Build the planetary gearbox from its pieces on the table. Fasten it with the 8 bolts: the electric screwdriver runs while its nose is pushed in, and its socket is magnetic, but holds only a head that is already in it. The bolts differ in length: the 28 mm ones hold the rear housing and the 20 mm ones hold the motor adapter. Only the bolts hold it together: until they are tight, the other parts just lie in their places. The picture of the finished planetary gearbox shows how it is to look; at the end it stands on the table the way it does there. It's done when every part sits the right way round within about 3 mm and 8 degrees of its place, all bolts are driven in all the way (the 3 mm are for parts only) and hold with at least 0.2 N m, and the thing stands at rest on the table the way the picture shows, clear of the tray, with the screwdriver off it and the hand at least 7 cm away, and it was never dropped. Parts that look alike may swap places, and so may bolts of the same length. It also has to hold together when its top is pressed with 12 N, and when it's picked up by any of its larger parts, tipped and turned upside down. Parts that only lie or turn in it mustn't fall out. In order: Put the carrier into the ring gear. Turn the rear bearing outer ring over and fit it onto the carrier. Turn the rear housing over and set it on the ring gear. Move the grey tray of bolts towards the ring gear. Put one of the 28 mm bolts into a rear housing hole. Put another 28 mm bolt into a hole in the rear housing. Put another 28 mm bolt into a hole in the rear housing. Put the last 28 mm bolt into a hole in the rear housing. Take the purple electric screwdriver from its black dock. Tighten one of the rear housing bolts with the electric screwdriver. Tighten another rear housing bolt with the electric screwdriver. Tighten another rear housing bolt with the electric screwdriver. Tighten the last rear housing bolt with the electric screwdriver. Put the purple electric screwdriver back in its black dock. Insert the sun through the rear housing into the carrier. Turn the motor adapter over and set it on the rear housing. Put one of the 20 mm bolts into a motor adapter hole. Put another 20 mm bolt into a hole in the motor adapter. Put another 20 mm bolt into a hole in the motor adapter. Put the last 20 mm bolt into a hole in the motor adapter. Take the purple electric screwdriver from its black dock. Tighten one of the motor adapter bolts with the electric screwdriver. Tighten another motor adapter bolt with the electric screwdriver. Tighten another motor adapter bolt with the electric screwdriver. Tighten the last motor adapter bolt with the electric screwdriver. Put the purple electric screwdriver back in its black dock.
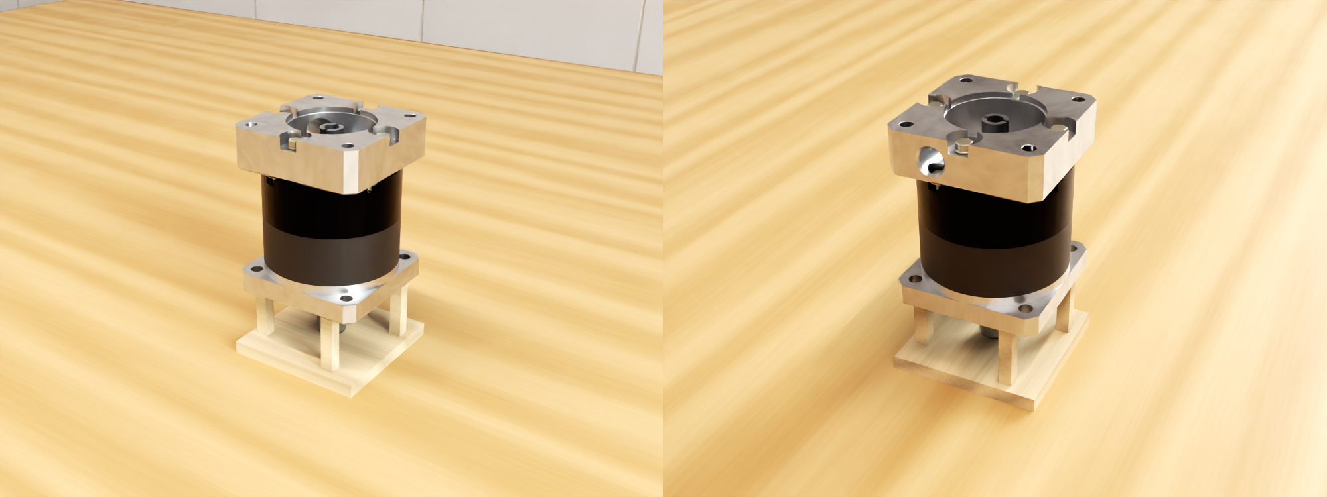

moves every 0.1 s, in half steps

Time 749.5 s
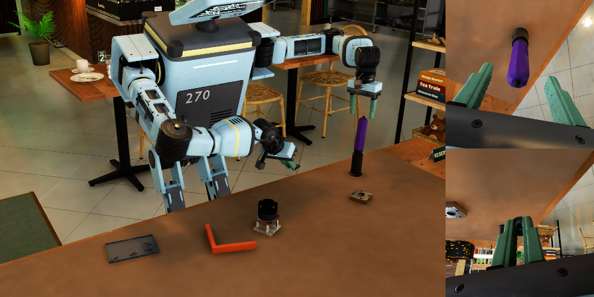C524 R557685638549578539422519560009e462637582 L624653677502600502428500570073e608603751

R476430450460480497500 L491472450499496502500
R478440444457478497500e497418470 L487492426500496500500e528500435
R477450442454476498500 L485508409498496499500
R475458440453474500500 L486518400497494501500
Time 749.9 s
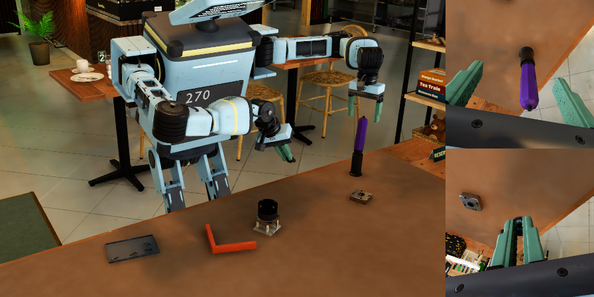C524 R552673626546587520415537537009e461620576 L621652660502600502426500567088e613603738

R472464438453474504500 L486524400498494503500
R472470438454474507500 L486530407499496502500
R470472437454472507500e495432492 L489540418498496499500
R469476439454470510500 L494560433
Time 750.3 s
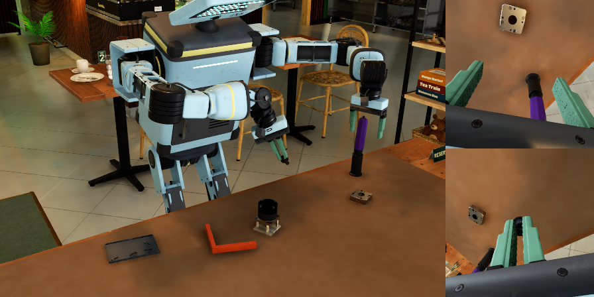C524 R545666613540591497409540504009e460606573 L619660641501600501424500564088e617606719

R470478437454472514500 L499578448
R474484439456472518500 L500590462e498524461
R475490440458472519500 L498596476497500501500
R473506441458472519500 L500592481
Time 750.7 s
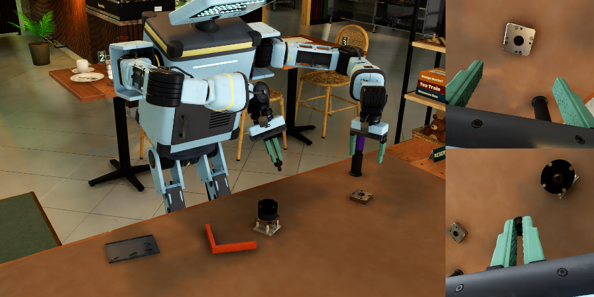C524 R539664600532592475407525473009e459595573 L619680633500600500423500564088e617611710

R470522442459472522500 L499588483500500500500
R472538443462474524500e512486507 L498576487
R475552445467478524500 L498564492
R481554458472482518500 L499546495
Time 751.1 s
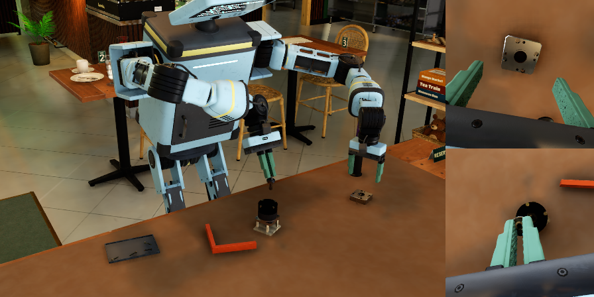C524 R534673588523587456412499453009e461593574 L618695630500600501423500564088e615618704

R486552473481486512500 L499530497
R492538486489492507500 L501514498
R499524495 L500506500
R501510498
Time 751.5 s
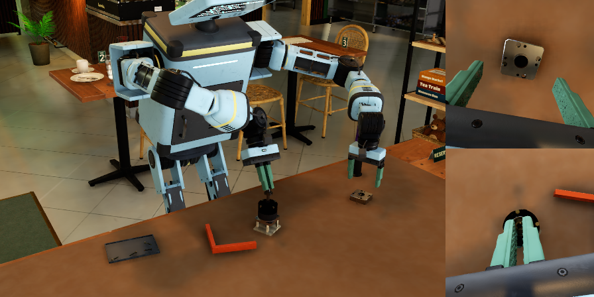C524 R532680585521584451415491449009e464597575 L618698630501600500423500564088e615620703

hold
hold
hold
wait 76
R502504501
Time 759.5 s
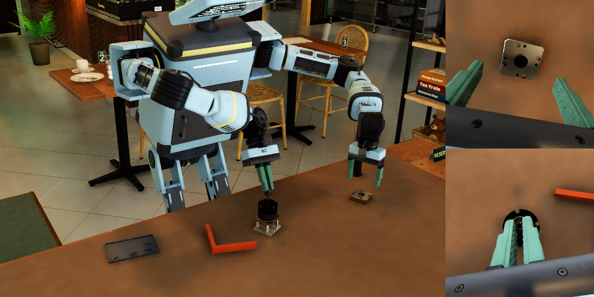C524 R532680585521585451414492449009e463597575 L618698630501600500423500564088e615620703

R502510501499500502500e511500505
R503516502497500505500 Le503494499
R505516503491500511500
R507512504488500516500
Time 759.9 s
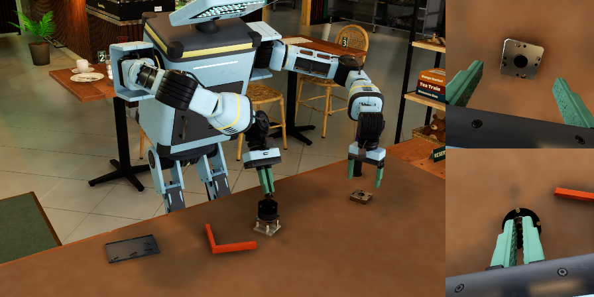C524 R533683585518584448415487449009e468598577 L618698630501600500423500564088e615620703

R507510504487500520500
R505508503490500517500
R502506501495500509500
hold
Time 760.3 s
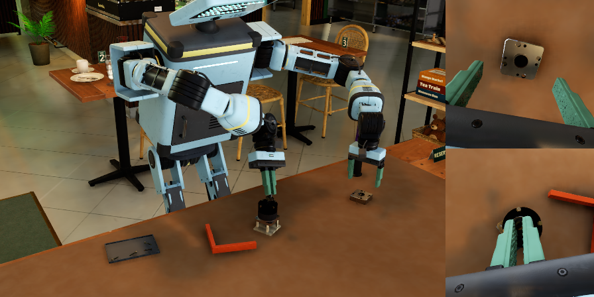C524 R534685586508581443417474451009e474600581 L618698630501600500423500564088e615620703

R500502500
R502502501
hold
R502502501502500497500
